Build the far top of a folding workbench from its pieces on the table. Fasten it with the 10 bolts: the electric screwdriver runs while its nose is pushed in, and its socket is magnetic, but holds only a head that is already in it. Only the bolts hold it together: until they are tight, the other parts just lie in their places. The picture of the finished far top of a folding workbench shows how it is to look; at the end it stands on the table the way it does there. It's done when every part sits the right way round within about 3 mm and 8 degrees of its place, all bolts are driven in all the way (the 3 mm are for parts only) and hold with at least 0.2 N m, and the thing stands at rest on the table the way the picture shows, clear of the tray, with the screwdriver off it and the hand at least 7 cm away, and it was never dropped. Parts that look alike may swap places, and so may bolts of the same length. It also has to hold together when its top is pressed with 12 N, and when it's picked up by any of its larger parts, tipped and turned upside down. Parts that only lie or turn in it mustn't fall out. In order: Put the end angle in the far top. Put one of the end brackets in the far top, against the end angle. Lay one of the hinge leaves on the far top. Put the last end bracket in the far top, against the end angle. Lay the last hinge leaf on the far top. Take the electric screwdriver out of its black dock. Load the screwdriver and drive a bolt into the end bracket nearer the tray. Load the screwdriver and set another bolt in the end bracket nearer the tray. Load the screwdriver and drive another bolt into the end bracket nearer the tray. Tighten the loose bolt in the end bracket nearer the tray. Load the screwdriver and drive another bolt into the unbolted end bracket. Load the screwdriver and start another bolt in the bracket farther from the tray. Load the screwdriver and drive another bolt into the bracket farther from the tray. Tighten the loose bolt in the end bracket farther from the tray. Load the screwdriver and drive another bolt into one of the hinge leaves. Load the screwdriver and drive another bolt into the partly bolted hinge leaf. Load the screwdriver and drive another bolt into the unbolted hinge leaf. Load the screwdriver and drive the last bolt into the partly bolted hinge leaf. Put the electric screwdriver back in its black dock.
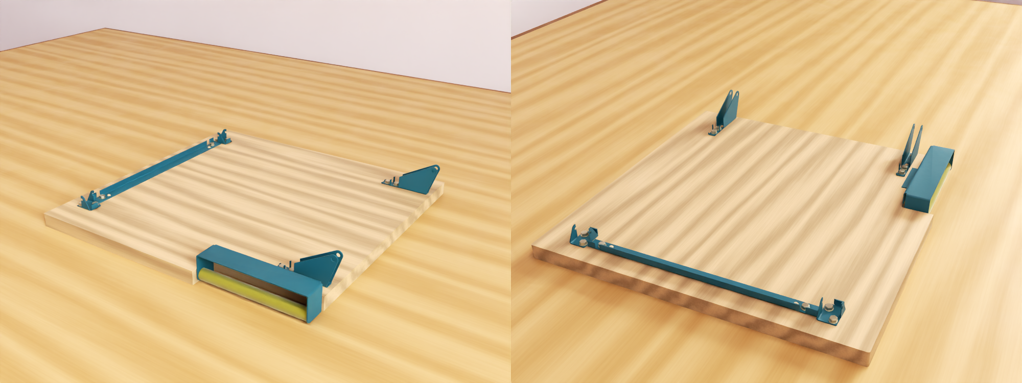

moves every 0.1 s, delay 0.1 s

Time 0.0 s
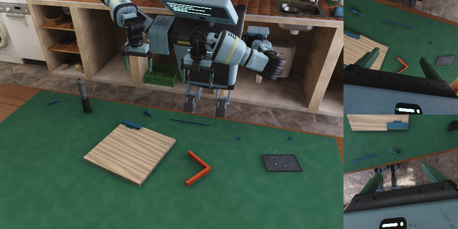C538 R456658544500600500404500528110e420589611 L524657506500600500596500473110e596628494

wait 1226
L498501499500501501500
L495502499500503503500
L493502498499504504500
L492503497499505505500
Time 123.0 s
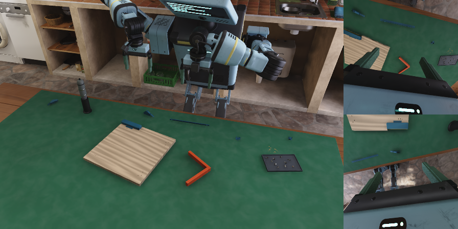C538 R456658544500600500404500528110e420589611 L523658505497600500595503470110e596629494

L489503497499507507500
L487504495498508508500e503504499
L485504494497510509500
L483503494496511510500
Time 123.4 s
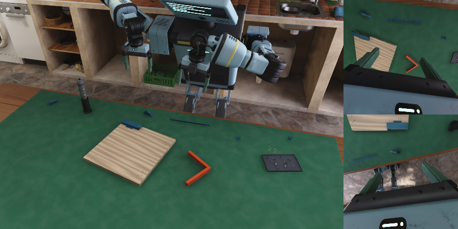C538 R456658544500600500404500528110e420589611 L518659503486599498591512459110e597631494

L482503494495512511500e504507499
Re500499500 L480503493494514513500
L479501492493515514500e505509498
Re500503501 L478500491491516514500
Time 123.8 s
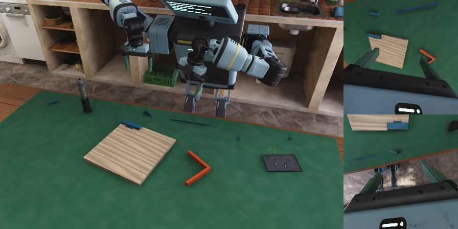C538 R456659544500600500404500528110e420588611 L509661501468595495577523440110e598634493

L476495490488517515500
L476494490487517516500
L477497489485518516500
L476491489482519517500
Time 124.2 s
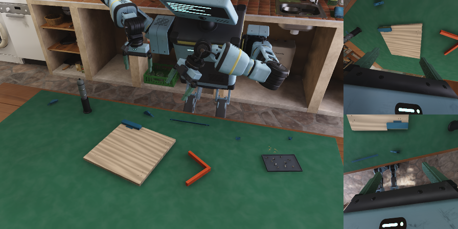C538 R456658544500600500404500528110e420589611 L497658495442581489549523416110e601640492

L477488490479519517500
L478484490476518518500
L480481489473517519500
L482477489469517519500
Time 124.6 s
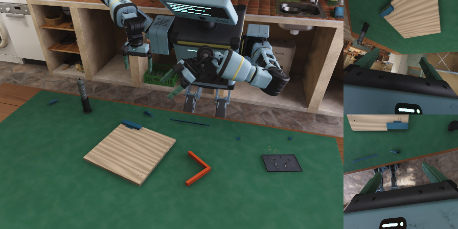C538 R456658544500600500404500528110e420589611 L488653491422561484522502403110e603645492

L485472490466515519500
L489468491463513520500
L493465494461511520500
L497462499460509520500
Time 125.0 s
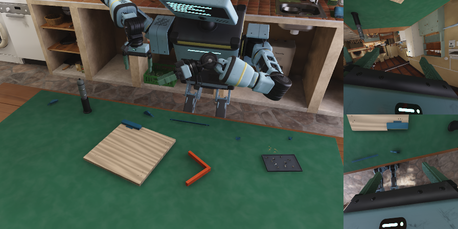C538 R456658544500600500404500528110e420589611 L483640487405525480507454411110e606651493

L500460505459508520500
L502459512458508519500
L504459521457508519500
L505462531456509518500
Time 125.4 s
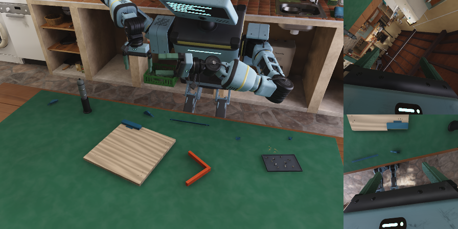C538 R456658544500600500404500528110e420589611 L483622491402486490518412455110e609655493

L506469540456510516500
L507476547455511515500
L508487551454513514500e496489499
L509497553454514512500
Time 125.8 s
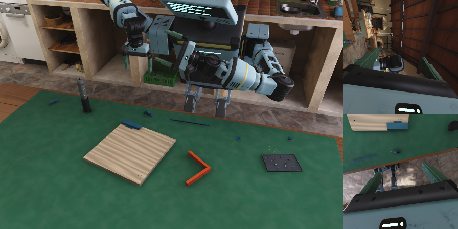C538 R456658544500600500404500528110e420589611 L486609512410466529540411523110e609651493

L510509552454514510500e494488499
L511519548455514508500
L512528541456515506500e493488499
L513536533456516505500
